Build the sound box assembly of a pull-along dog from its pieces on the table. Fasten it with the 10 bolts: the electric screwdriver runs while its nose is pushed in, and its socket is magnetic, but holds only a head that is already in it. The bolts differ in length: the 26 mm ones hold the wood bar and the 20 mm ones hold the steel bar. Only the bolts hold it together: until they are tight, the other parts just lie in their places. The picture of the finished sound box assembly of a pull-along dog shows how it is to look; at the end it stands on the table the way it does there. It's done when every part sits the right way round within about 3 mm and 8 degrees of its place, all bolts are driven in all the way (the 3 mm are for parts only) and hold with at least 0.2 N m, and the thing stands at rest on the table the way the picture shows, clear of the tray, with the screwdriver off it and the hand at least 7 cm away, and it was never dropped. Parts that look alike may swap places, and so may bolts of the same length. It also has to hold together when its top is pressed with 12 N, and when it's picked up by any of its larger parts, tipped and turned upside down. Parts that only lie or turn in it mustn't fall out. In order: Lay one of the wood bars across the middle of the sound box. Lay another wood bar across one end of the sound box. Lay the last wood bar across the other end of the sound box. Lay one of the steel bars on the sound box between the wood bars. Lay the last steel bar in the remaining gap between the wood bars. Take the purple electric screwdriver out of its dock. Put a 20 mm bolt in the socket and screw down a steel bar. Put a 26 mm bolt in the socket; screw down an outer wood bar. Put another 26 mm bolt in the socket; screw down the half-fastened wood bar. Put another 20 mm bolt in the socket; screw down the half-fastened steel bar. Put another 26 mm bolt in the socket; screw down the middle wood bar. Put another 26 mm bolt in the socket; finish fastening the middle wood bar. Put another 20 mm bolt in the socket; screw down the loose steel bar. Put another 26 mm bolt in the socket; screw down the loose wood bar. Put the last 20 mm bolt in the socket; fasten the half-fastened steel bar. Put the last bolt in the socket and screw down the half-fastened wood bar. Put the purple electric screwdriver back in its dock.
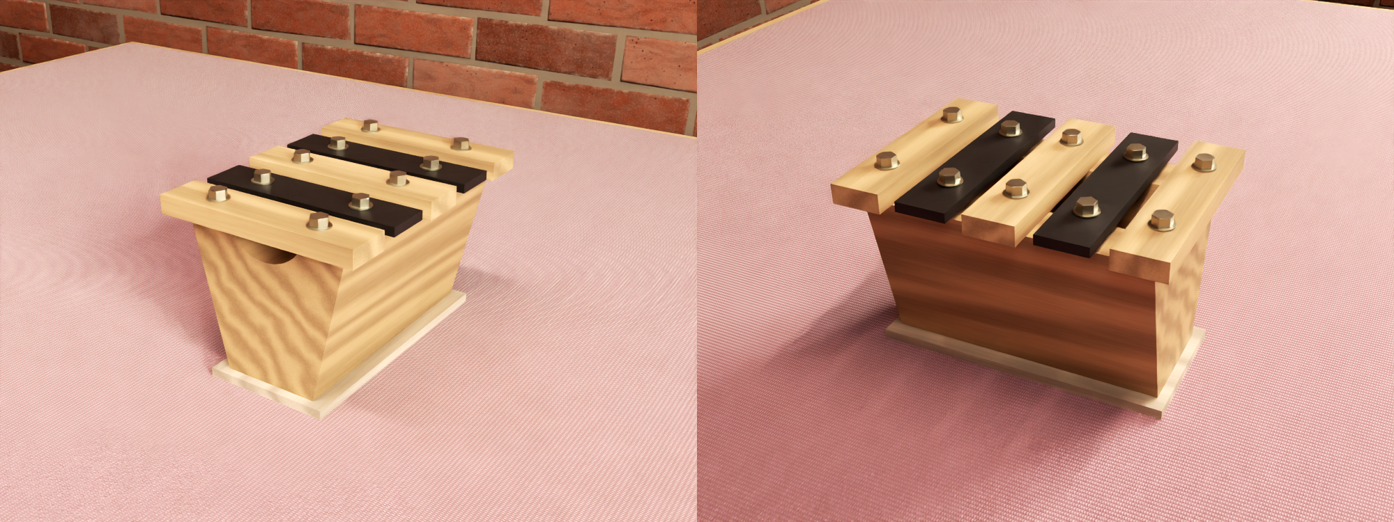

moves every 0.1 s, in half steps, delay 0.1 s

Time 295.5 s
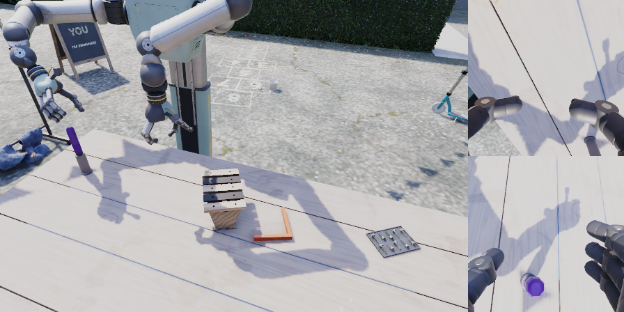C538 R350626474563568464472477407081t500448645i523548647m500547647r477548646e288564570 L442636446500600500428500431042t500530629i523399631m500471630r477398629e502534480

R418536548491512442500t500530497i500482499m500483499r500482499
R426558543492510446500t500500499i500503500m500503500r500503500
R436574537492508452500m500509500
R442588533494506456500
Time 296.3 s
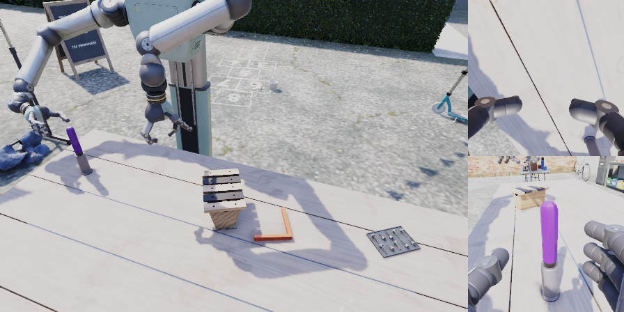C538 R322652489587509452452496412075t500453645i523546647m500546647r477546647e288591588 L442636446500600500428500431042t500530629i523399631m500471630r477398629e502534480

R510548502499502486500
R516528497
R512512497500500498500
R508502498
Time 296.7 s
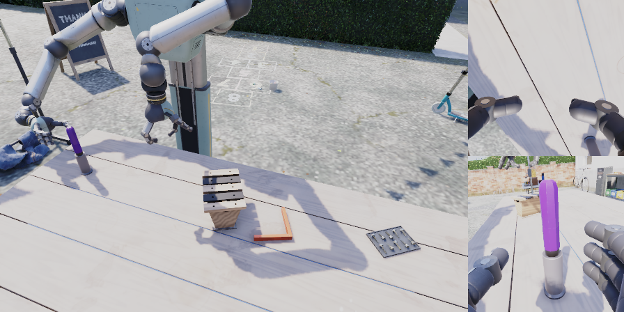C538 R323662489587500451452500413076t500453645i523546647m500546647r477546647e294603584 L442636447500600500428500431042t500530629i523399631m500471630r477398629e502534480

hold
hold
R502498500
hold
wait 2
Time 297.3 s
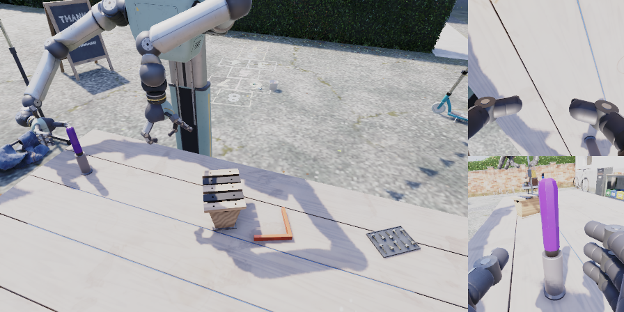C538 R323662489587500452452500413076t500453645i523546647m500546647r477546647e294604583 L442636447500600500428500431042t500530629i523399631m500471630r477398629e502534480

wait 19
R506500498500498500500
R512502491500494500500
R521502479500490500500
R529502471500486500500
R537504468500482500500
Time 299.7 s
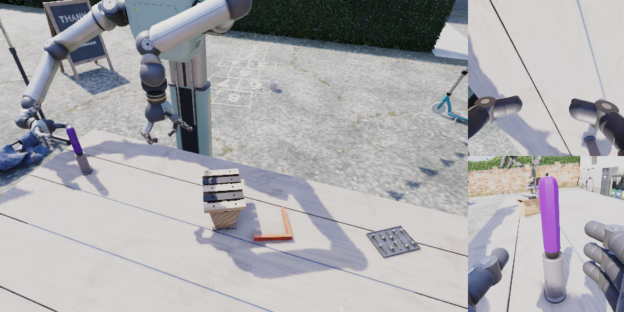C538 R325662487589500455455500411076t500453645i523546647m500546647r477546647e296604578 L442636447500600500428500431042t500530629i523399631m500471630r477398629e502534480

R546506466500482500500
R547506468500486500500t500504500i500497500m500496500r500496500
R541504476500490502500t500507500i500493500m500493500r500493500
R535502484t500510500i500490500m500490500r500490500
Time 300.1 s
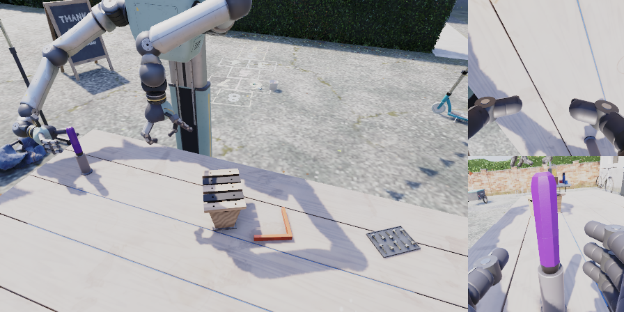C538 R334664479594499466466500406075t500453645i523545647m500545647r477545647e301606565 L442636446500600500428500431042t500530629i523399631m500471630r477398629e502534480

R533500489500498500500t500503500i500498500m500498500r500498500
R528500493t500515498i500493499m500493499r500493499
R524498493t500527494i500486498m500486498r500486498
R518498497t500535489i500481497m500480497r500480497
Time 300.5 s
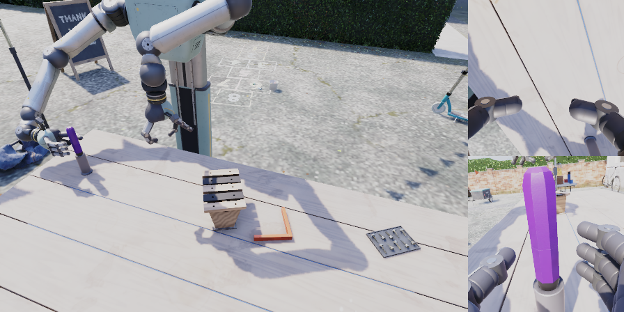C538 R341665476595500469469500405059t500461645i523538647m500538646r477538646e303607562 L442636447500600500428500431042t500530629i523399631m500471630r477398629e502534480

R510498500t500495502i500500501m500501501r500501501
R504498500t500483504
Rt500478505i500510502m500510502
Rt500489501i500504500
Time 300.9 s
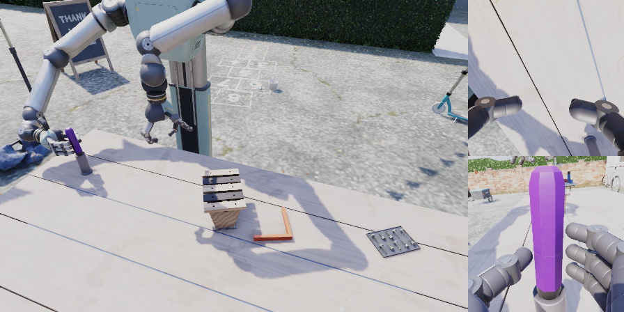C538 R343665476595500469469500405039t500473644i523530646m500530646r477530646e303607562 L442636447500600500428500431042t500530629i523399631m500471630r477398629e502534480

Rt500497500m500501500
hold
hold
Rt500501500
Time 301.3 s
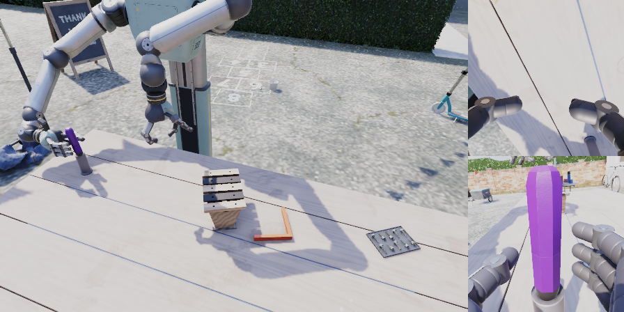C538 R343665475595500469469500405053t500463645i523534646m500534647r477534647e303607562 L442636446500600500428500431042t500530629i523399631m500471630r477398629e502534480

hold
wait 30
R502498502502500500500
R502496500508500500500
R502496498510500502500
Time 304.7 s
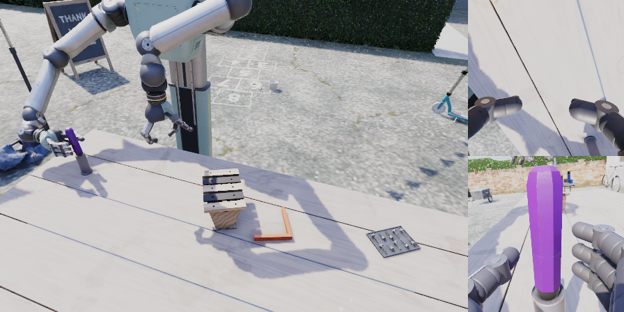C538 R343665475595500469469501405053t500464645i523534646m500534647r477534647e303607562 L442636446500600500428500431042t500530629i523399631m500471630r477398629e502534480

R502496500506500502500
hold
hold
hold
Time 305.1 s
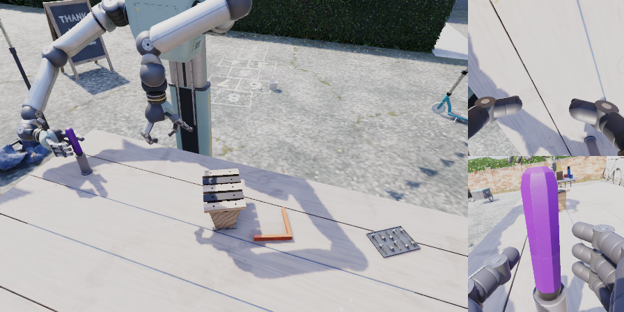C538 R343665475595502469469505405052t500464645i523534646m500534647r477534647e303606561 L442636446500600500428500431042t500530629i523399631m500471630r477398629e502534480

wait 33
Rt500504500i500497500m500496500r500496500
Rt500505500i500495500m500495500r500495500
Rt500505500m500495500r500495500
Rt500505500i500495500m500495500r500495500
Rt500505500i500495500m500495500r500495500
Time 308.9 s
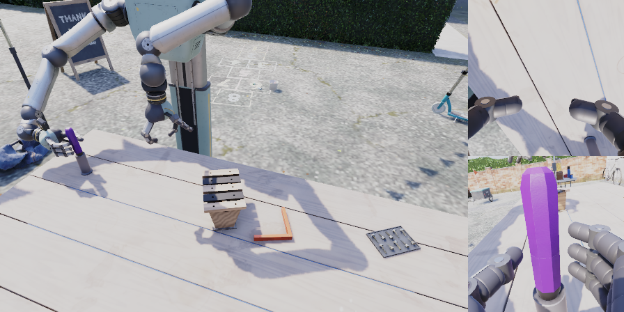C538 R343665475595502469469505405044t500468645i523530646m500529647r477529647e303606561 L442636446500600500428500431042t500530629i523399631m500471630r477398629e502534480

Rt500505500i500495500m500495500r500495500
Rt500505500i500495500m500495500r500495500
Rt500505500i500495500m500495500r500495500
Rt500505500i500495500m500495500r500495500
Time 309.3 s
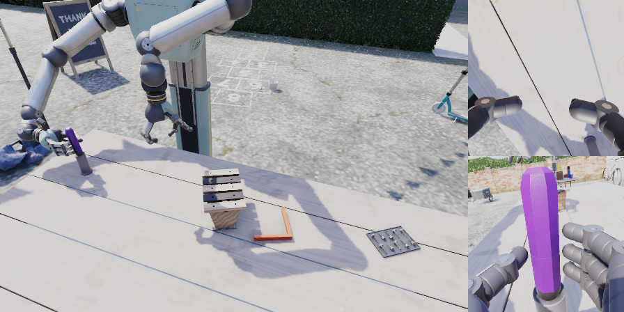C538 R343665475595502469469505405033t500473645i523524646m500523647r477524647e303606561 L442636446500600500428500431042t500530629i523399631m500471630r477398629e502534480

Rt500505500i500495500m500495500r500495500
Rt500505500i500495500m500495500r500495500
Rt500501500i500495500m500499500r500499500
Rt500507498i500497499m500496499r500496499
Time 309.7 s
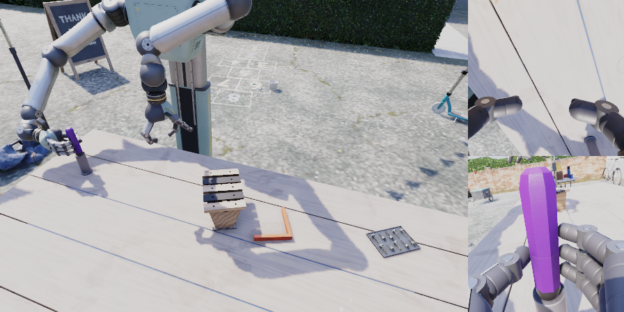C538 R343665475595502469469505405025t500477646i523519647m500519647r477520647e303606561 L442636446500600500428500431042t500530629i523399631m500471630r477398629e502534480

Rt500520492i500492497m500490496r500490496
Rt500531485i500486494m500484494r500484494
Rt500533483i500483494m500482493r500482493
Ri500483493m500482493r500482493
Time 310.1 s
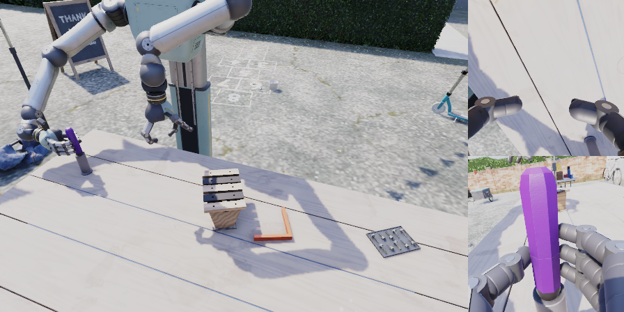C538 R343665475595502469469505405022t500479645i523518646m500519647r477519647e303606561 L442636446500600500428500431042t500530629i523399631m500471630r477398629e502534480

Rm500481493
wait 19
Rt500531484
hold
hold
hold
hold
hold
hold
hold
hold
hold
hold
hold
hold
Rr500481493
hold
hold
Rr500482493
hold
hold
hold
hold
hold
hold
hold
hold
hold
R502494502i500483493
R502486502
R500474502
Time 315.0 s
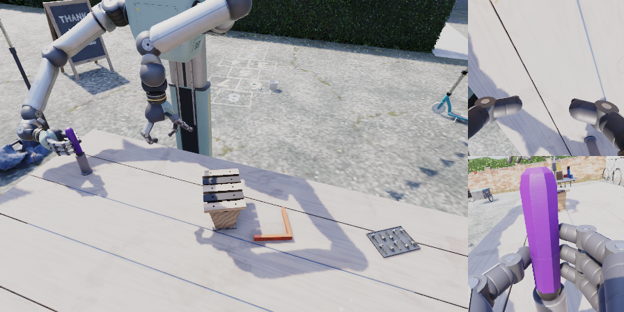C538 R343664475595502469469505405022t500479644i523518646m500518647r477518647e302605562 L442636446500600500428500431042t500530629i523399631m500471630r477398629e502534480

R500462502
R502448500
R502438500
R502428502
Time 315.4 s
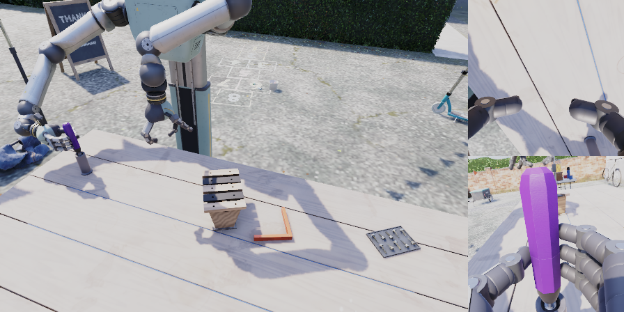C538 R343657475595502469469505405022t500479644i523518646m500518647r477518647e299601565 L442636446500600500428500431042t500530629i523399631m500471630r477398629e502534480

R504420504
R504416504
R504414504
R504414502
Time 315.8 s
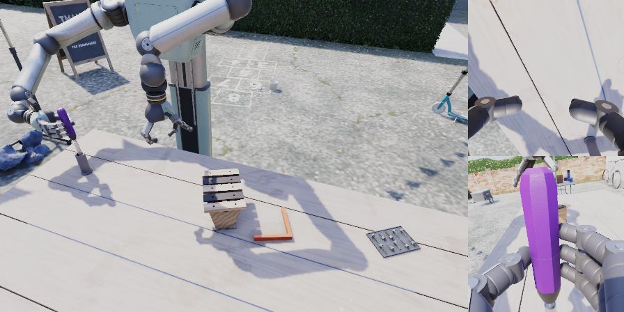C538 R343641475595502469469505405022t500479644i523518646m500518647r477518647e293594571 L442636446500600500428500431042t500530629i523399631m500471630r477398629e502534480

R502412500e483462515
R500418500
R500432502
R502452502
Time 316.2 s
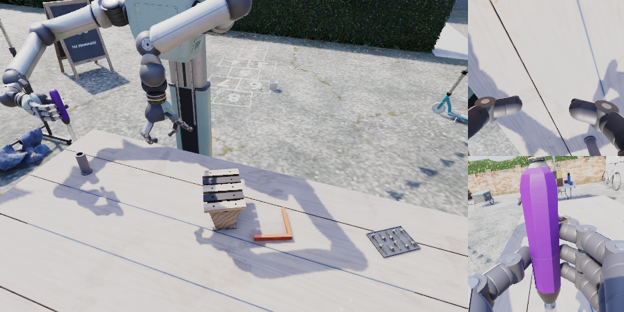C538 R343623475595503469469505405022t500479644i523518646m500518647r477518647e289586576 L442636446500600500428500431042t500530629i523399631m500471630r477398629e502534480

R502472502
R502488502
R502494502
hold
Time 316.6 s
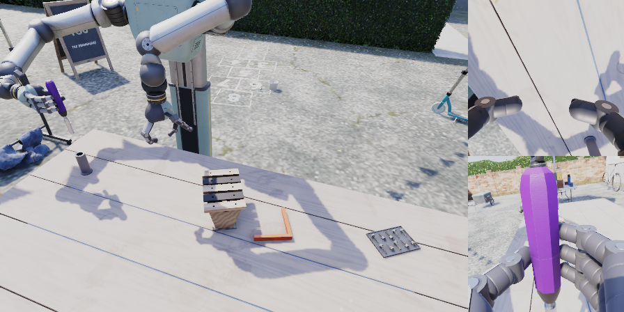C538 R343617475595502469469505405022t500479644i523518646m500518647r477518647e288584578 L442636446500600500428500431042t500530629i523399631m500471630r477398629e502534480

hold
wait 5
B500504500
B500511500
B500518499
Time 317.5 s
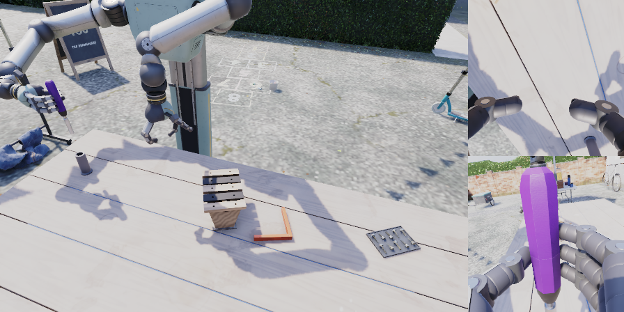C538 R343617475595502469469505405022t500479644i523518646m500518647r477518647e288584577 L442636446500600500428500431042t500530629i523399631m500471630r477398629e503534480

B500525499
B501532500
Rm500481492 B501538500
B501543499
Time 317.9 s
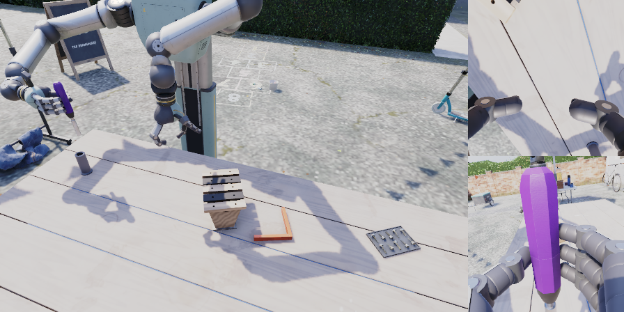C538 R353617472595502469469505405022t500479644i523518646m500518647r477518647e298584574 L452636443500600500428500431042t500530629i523399631m500471630r477398629e513534476

B500548499
Rt500531485r500481493 B500553499
B501558499
B501562499
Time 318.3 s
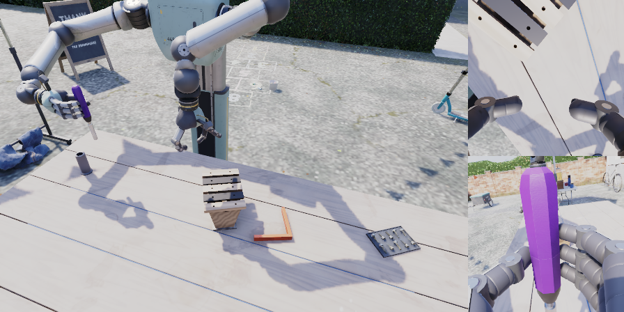C538 R372617465595502469468505405022t500479644i523518646m500518646r477518647e318584568 L471636436500600500427500431042t500530629i523399631m500471630r477398629e532534470

B501565499
B501569500
B501571499
B501571499
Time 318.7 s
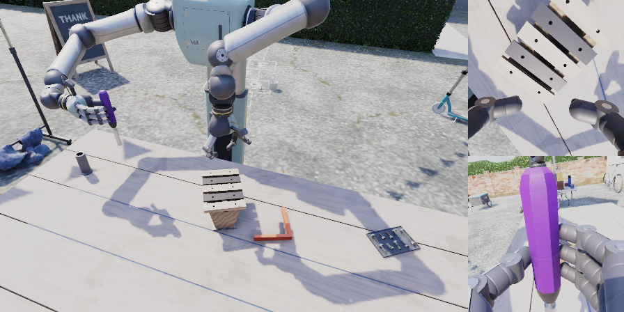C538 R399617456595502468468505405022t500479644i523518646m500518646r477518647e345584559 L498636427500600500427500431042t500530629i523399631m500471630r477398629e558534460

B501573499
B501572499
B501571499
B501570499
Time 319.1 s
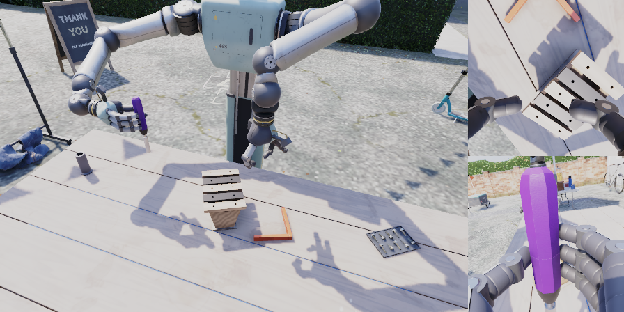C538 R428617446595502468468505405022t500479644i523518646m500518646r477518647e374584550 L527636417500600500427500432042t500530629i523399631m500471630r477398629e588534450

B501567499
B501565499
B500560499
B500558499
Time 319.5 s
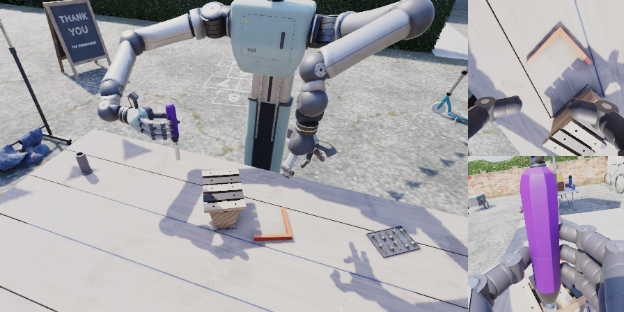C538 R456617437595502468468505406022t500479644i523518646m500518646r477518647e402584540 L555636407500600500427500432042t500530629i523399631m500471630r477398629e615534440

B501553499
B501548499
B501541500
B501535500
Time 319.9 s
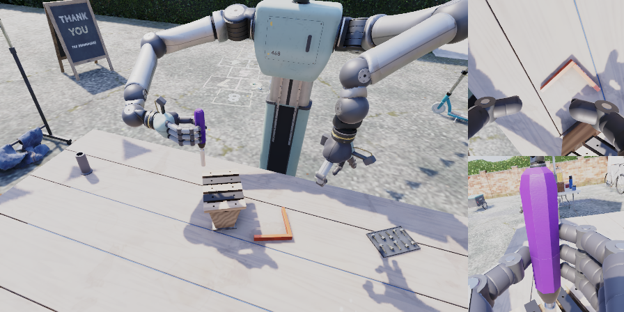C538 R478617429595502467467505406022t500479644i523518646m500518646r477518647e424584533 L577636399500600500427500432042t500530629i523399631m500471630r477398629e637534432

B500529499
B500522499
B500515500
B500509500
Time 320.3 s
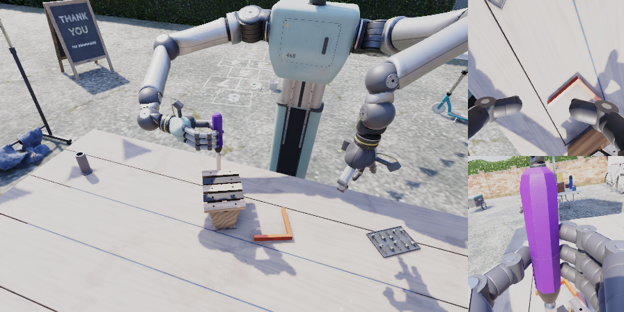C538 R490617425594502467467505406022t500479644i523518646m500518646r477518647e436584529 L589637395500600500426500432042t500530629i523399631m500471630r477398629e649534427

hold
hold
hold
hold
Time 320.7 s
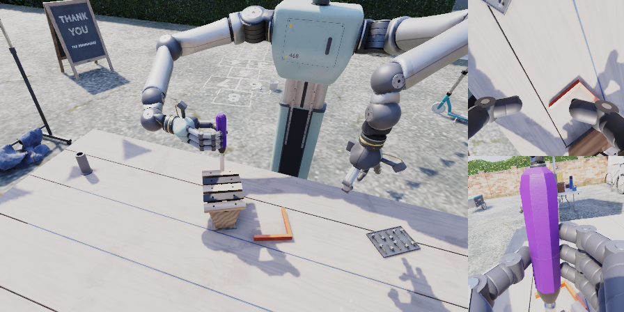C538 R492617424594502467467505406022t500479644i523518646m500518646r477518647e439584528 L591636394500600500426500432042t500530629i523399631m500471630r477398629e651534427

hold
hold
hold
Ri500482493
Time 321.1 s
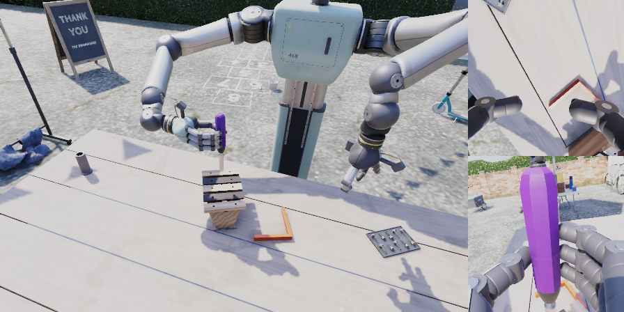C538 R492617424594502467467505406022t500479644i523518646m500518646r477518647e439584528 L591636394500600500426500432042t500530629i523399631m500471630r477398629e651534427

hold
Rr500481492
hold
hold
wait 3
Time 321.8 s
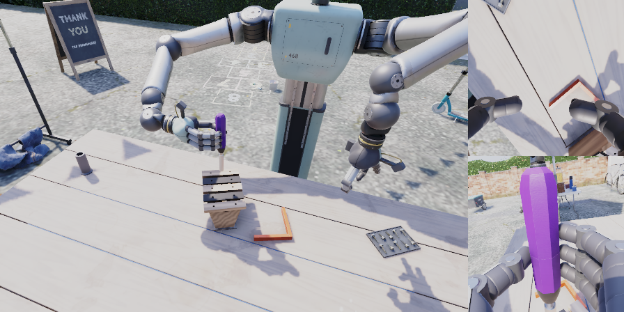C538 R492617424594502467467505406022t500479644i523518646m500518646r477518646e439584528 L591636394500600500426500432042t500530629i523399631m500471630r477398629e651534426

hold
hold
hold
Rt500530485
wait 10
R502498504500502500500 L504500502t500498500m500502500
R498502510498512500500 L516508499500504500500t500494500m500505500
R493508518496526500500 L532518495500508500500t500491500m500508500
R487514527494538502500 L552532494500512500500t500489499m500510500e536534498
R485514529492542502500 L566542495500516500500t500490499m500511500
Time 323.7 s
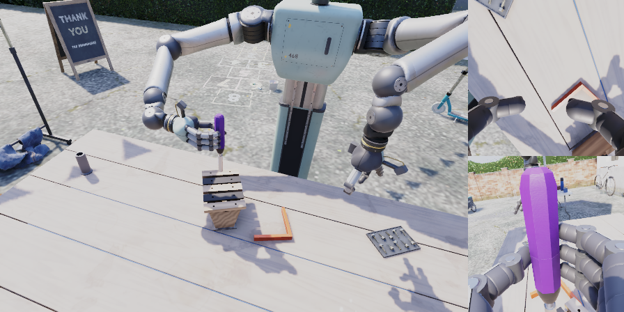C538 R491618426591502458458504409022t500479644i523518646m500518646r477518646e438585535 L594639393500600500424500434034t500526629i523399631m500475630r477398629e653535427

R487510523494532500500 L576552493500520502500m500511500e554548504
R493504514496520500500 L578556491500522502500t500494500m500505500e556552506
R498502506 L584562492500522500500t500494500m500505500e558556511
L586564494500522500500t500499498i500500499m500508496r500502502
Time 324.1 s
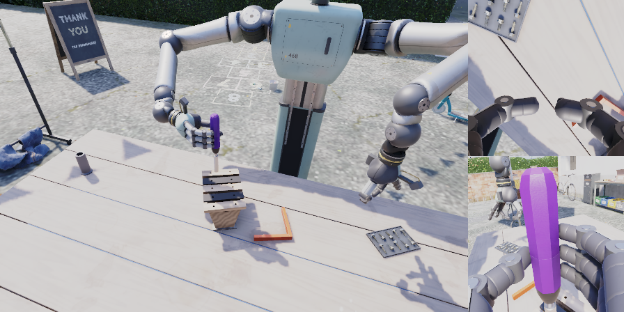C538 R487621430578500438438500422022t500479644i523518646m500518646r477518646e437584549 L609649392500600500416500446013t500517629i523399631m500487631r477398629e665545428

L584564496500522500500t500493494i500502502m500519489r500503503e551552518
L582562496498522500500t500487490i500505504m500525482r500506505
L580558498498520500500t500488493i500506505m500516490r500506505
L576552499500520500500t500500503i500495496m500491506r500497497e535536518
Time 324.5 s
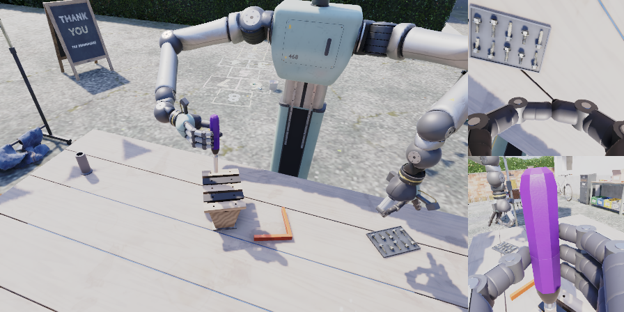C538 R487621430578500437437500422022t500479644i523518646m500518646r477518646e437585549 L627664390500600500408500461000t500512626i523402633m500498625r477401632e677556432

L564546499500518500500
L548536498500514500500i500495496e518528511
Re500504496 L530522497498508500500i500496496
L514506499i500498498e504508502
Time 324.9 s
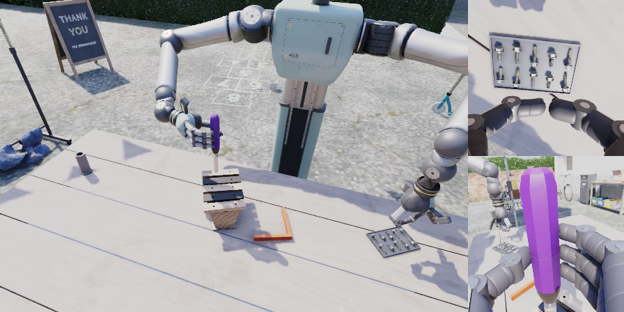C538 R487621430578500437437500422022t500479644i523518646m500518646r477518646e437585549 L641674389500600501404500473003t500512629i523400631m500491630r477398630e683562435

L506498500
L504502504500500500500
hold
L500498502
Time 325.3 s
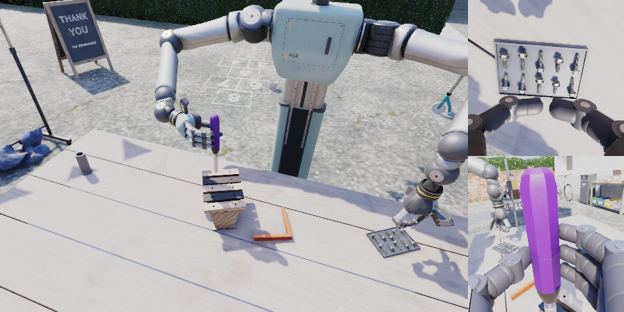C538 R487621430578500437437500422022t500479644i523518646m500518646r477518646e437584549 L643675389500600500403500475005t500512629i523398630m500490631r477398629e685563436

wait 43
Rt500530486
hold
hold
hold
hold
hold
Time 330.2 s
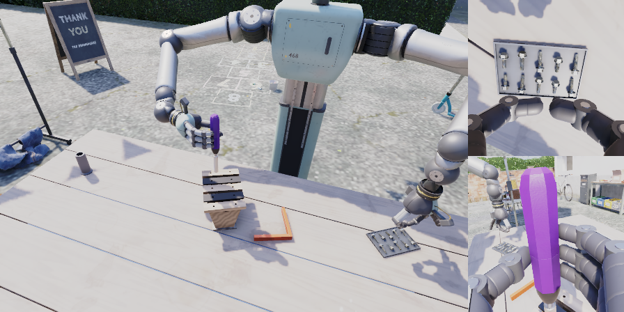C538 R487621430578500437437500422022t500479645i523518646m500518646r477518646e437584549 L643675389500600500403500475005t500512629i523398630m500490631r477398629e685563436

Rr500482493
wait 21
L506504508500498500500
L515516517500494498500
L529532531502488498500
L540548544502482498500e525532521
L546558548500478496500
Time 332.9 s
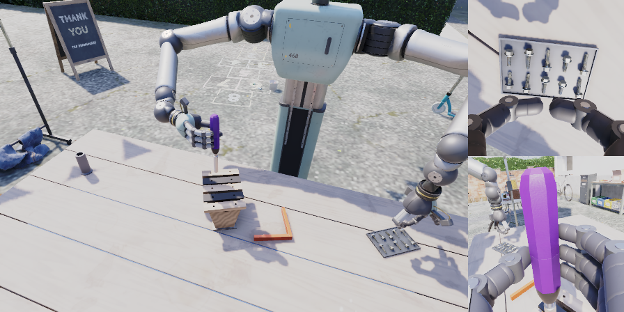C538 R487621430578500437437500422022t500479645i523518646m500518646r477518646e437584549 L646679392501600501405501470005t500512629i523398630m500490631r477398629e686565437

R502496502 L542558544500480496500
Ri500482492 L534550536500484498500
L523540523500490500500
L511526513500494500500
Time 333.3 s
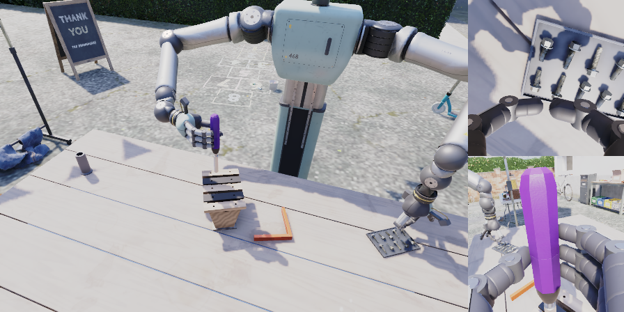C538 R487621430578500437437500422022t500479645i523518646m500518646r477518646e437584549 L655691401503600502410503457005t500512629i523398630m500490631r477398629e691571442

Rm500482493 L504514506
Rt500531485
L500500502
hold
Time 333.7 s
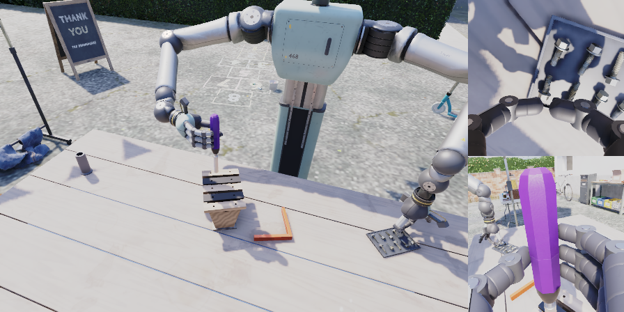C538 R487621430578500437437500422022t500479645i523518646m500518646r477518646e437584549 L656696403503600502411503454005t500512629i523398630m500490631r477398629e691573442

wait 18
Ri500483493
hold
hold
hold
hold
hold
hold
hold
hold
hold
L504500498
L508502492500502500500
L508506490500504500500
L508510490
